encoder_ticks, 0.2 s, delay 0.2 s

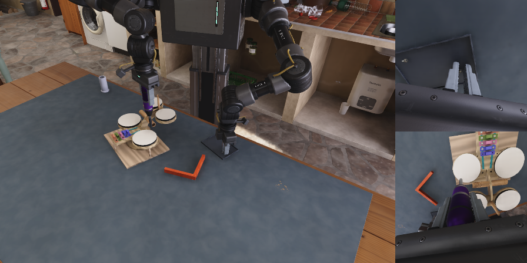R joints 107 13 -112 106 -68 11 34, 490 -103 267, 0 0 -100, -55 -84 0, 35. L joints 67 29 -107 102 -66 -25 98, 414 199 15, 0 0 -100, 89 46 0, 11. Torso joints 810. Camera 1305 314 823, -76 -20 -62, -26 96 0
3260,2200,770,3249,1274,2170,2438,35,2815,2373,827,3204,1301,1765,3166,11,810

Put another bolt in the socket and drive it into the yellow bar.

3261,2201,771,3250,1273,2171,2439,25,2818,2364,823,3201,1301,1769,3133,11,810
